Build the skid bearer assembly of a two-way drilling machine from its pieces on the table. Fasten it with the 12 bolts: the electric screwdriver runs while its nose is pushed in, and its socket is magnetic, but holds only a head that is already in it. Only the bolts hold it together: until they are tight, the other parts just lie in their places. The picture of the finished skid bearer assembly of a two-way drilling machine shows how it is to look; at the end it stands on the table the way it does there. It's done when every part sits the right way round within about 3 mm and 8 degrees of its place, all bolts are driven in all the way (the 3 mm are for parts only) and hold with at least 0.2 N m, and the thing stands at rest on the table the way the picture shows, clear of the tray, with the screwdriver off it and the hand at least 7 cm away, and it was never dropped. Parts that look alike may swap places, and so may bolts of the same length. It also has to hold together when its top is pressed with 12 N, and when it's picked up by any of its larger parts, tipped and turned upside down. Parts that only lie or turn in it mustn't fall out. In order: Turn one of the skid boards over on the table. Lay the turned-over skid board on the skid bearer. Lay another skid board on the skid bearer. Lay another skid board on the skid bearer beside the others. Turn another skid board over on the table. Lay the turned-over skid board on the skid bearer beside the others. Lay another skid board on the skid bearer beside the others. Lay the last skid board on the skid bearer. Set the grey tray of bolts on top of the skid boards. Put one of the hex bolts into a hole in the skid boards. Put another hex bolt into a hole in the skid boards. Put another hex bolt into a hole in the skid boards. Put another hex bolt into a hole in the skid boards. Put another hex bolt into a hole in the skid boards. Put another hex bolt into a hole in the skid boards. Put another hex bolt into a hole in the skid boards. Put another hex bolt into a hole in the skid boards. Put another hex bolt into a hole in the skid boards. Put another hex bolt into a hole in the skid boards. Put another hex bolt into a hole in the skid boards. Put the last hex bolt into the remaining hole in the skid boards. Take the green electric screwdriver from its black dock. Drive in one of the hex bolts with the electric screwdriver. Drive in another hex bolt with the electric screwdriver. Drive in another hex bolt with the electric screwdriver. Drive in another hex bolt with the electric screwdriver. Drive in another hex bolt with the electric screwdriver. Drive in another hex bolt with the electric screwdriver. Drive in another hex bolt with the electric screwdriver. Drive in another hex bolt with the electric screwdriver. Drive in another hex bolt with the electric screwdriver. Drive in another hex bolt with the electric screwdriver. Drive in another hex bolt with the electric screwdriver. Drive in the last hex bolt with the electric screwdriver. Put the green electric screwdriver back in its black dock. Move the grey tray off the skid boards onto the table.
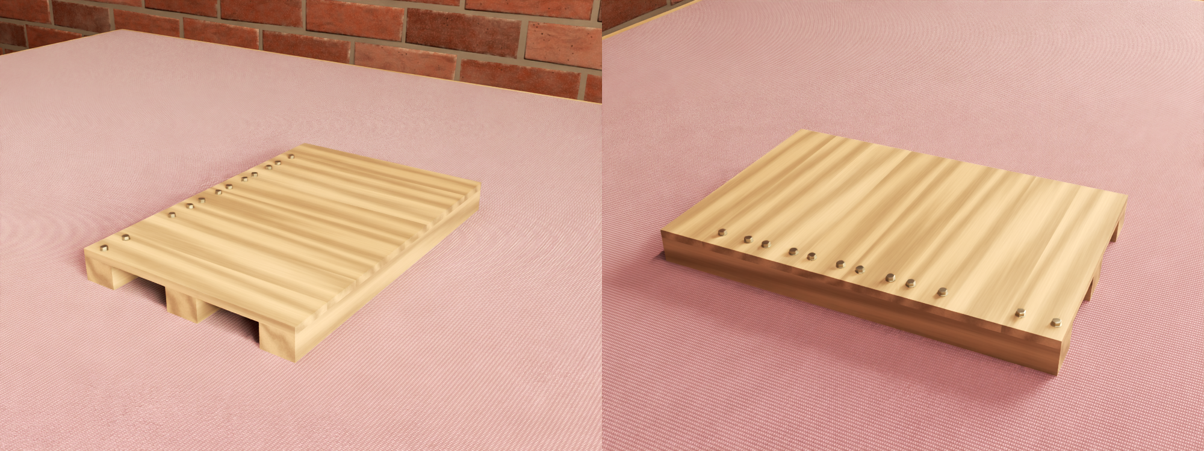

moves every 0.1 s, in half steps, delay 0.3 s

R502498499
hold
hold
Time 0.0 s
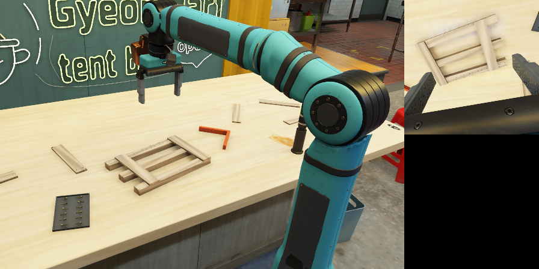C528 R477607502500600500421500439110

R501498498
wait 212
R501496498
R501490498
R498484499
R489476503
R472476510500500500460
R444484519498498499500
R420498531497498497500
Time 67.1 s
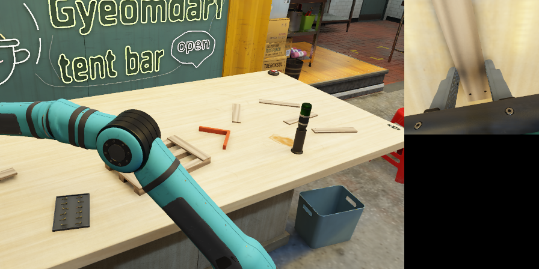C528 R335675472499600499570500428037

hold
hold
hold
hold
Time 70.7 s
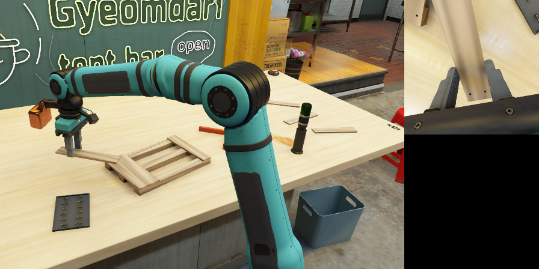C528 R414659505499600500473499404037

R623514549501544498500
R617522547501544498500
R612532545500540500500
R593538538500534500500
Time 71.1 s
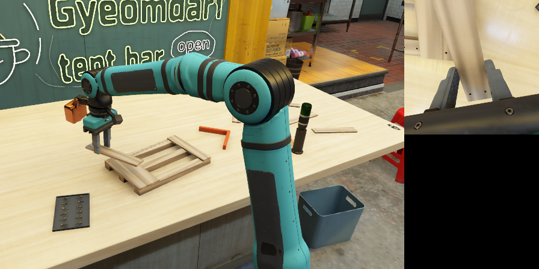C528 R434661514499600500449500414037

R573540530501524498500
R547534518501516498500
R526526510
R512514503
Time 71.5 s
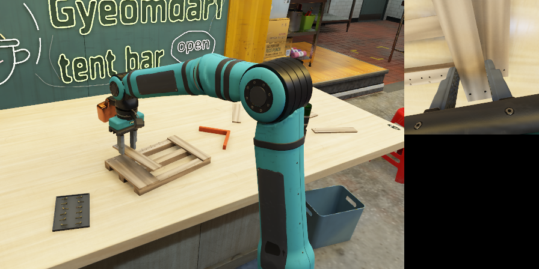C528 R452666521498600500431499427037

hold
hold
hold
hold
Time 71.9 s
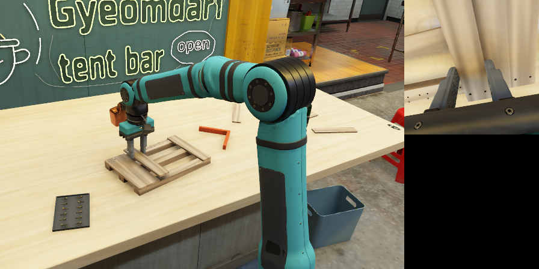C528 R456671523499600500428500431037

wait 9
R504500501
R503504503500502500500
R505508504
R503510503
R501508502
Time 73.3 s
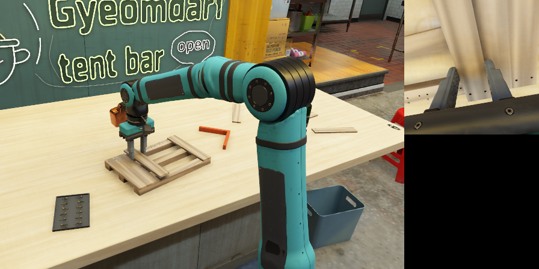C528 R456671523499600501428500431037

R500506500
hold
R499502498
hold
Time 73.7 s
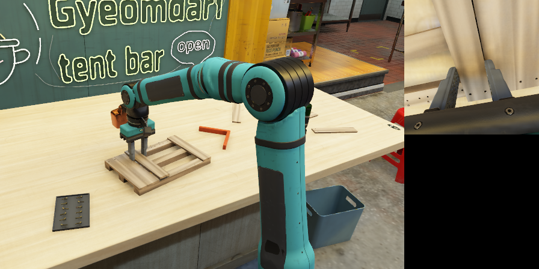C528 R456673524499600500427500432037

hold
hold
hold
hold
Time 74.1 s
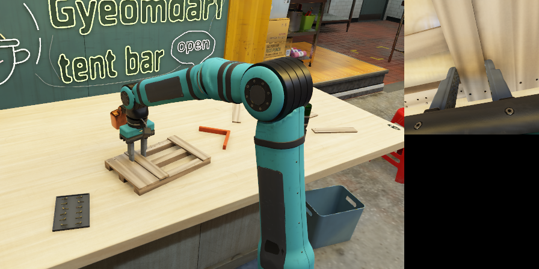C528 R456674524499600500427500432037

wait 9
R502498499500500500514
R502498499500500500507
hold
hold
hold
hold
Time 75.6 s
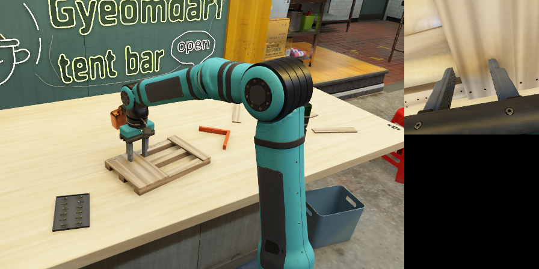C528 R456674524499600500427500432044

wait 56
R501494498
R502488499
R508474509500502500500
R517460520500504500526
R531450544500508500500
R545446567502512501500
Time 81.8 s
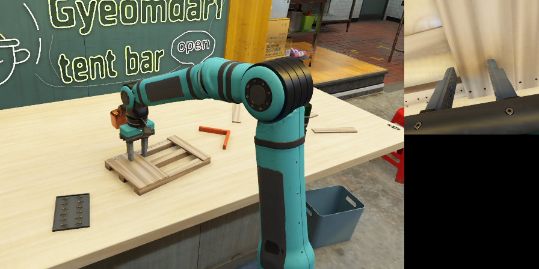C528 R456673524500600500427500432044

R561452589500516500500
R573458601500518500500
R581466607500520500500
R586468611502520501500
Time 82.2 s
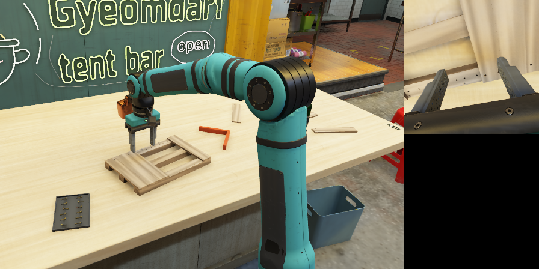C528 R462665533499600501423500436070

R588474613502520499500
R589482614501520498500
R588486613501520498500
R588490611500520500500
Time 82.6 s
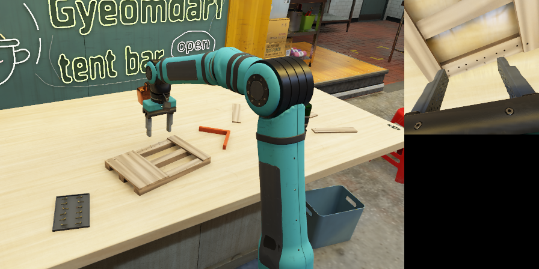C528 R475660551499600500416499445070

R588492611502520499500
R590494612502520499500
R591498614502520499500
R591500614500520500500
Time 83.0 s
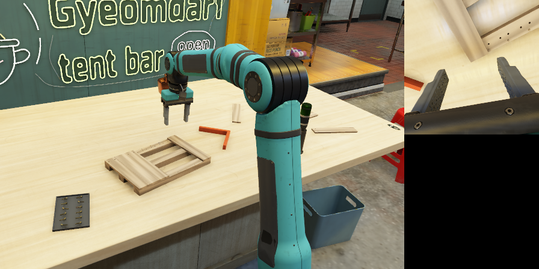C528 R490658570499600500410499455070

R589500614500520500500
R587500615501520498500
R585502615501520498500
R584504617502520499500
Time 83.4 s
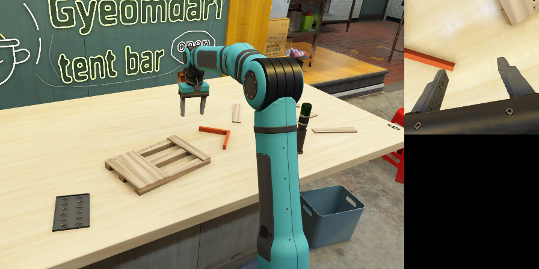C528 R504658590499600500406499466070

R584506617502520499500
R583504616502520499500
R583504614501520498500
R585502615500520500500
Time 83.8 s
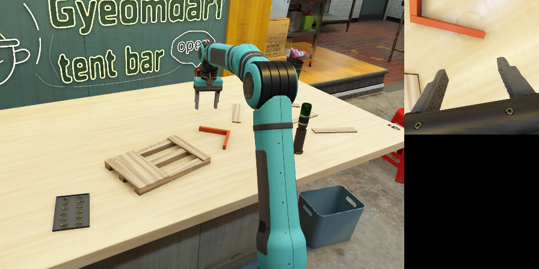C528 R518659609499600501403499477070

R587506615500520500500
R584510617502520501500
R581516615502520499500
R577520612501520498500
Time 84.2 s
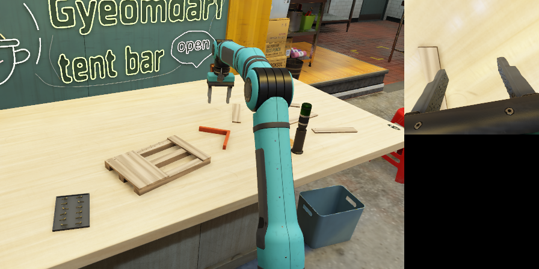C528 R534660631499600500400499490070

R574526603501518498500
R568534593500516500500
R556540571502514501500
R540540549
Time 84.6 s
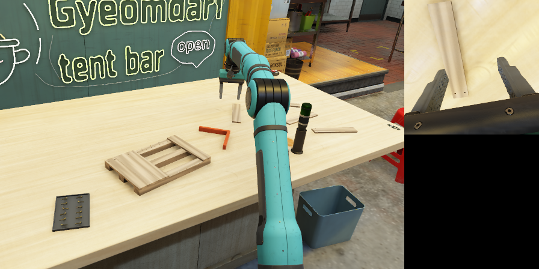C528 R545663648500600500400500500070

R524530526501506498500
R512518510
hold
R501500498
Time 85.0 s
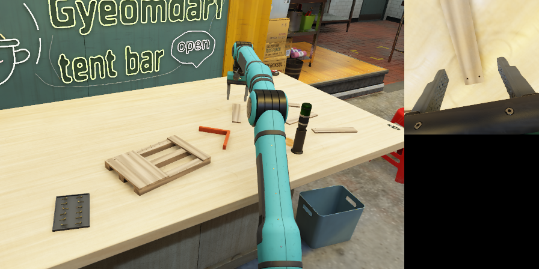C528 R553670658499600501400499506070

hold
hold
hold
hold
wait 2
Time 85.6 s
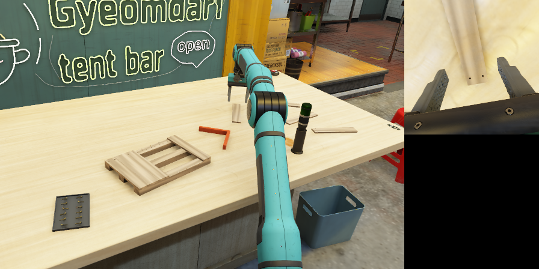C528 R554671658500600501400500507070

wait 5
R499498498502500501478
R499502498
R499508496
R499518496
R499528496
R501532496500502500500
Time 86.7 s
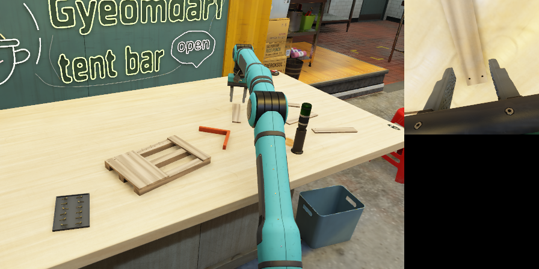C528 R553672658500600501400500507048

R501532496
R501524496
R499516496
R499508498
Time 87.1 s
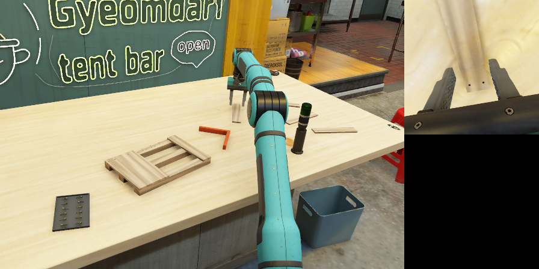C528 R554677658500600501400500508048

hold
R500500500
R501498498
hold
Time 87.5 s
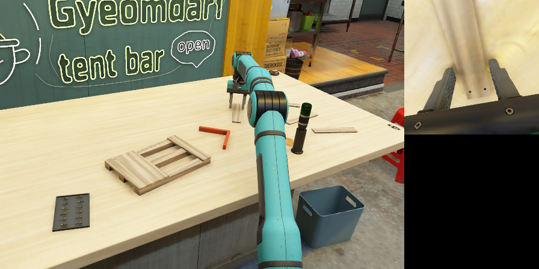C528 R553680658500600501400500508048

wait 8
R499496498500500500474
hold
hold
hold
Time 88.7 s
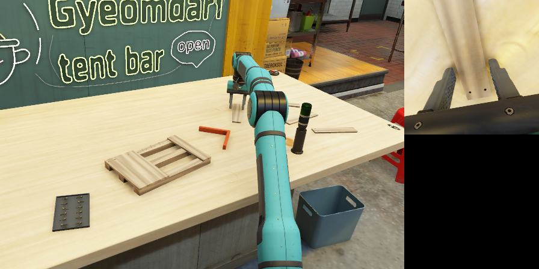C528 R554680658500600501400500508042

R501494498
R501488498
R501480498
R501470496
R499464496
